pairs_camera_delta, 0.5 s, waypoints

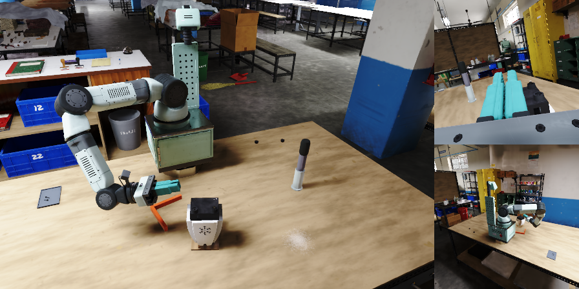R -131 131 910, 97 -17 -15, -3 54 -84, 6. Camera 797, 1 -86 -52

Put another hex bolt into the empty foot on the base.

position x=+26 y=+16 z=+3 rotation rx=-1.2 ry=+2.0 rz=-3.4 grip=-3
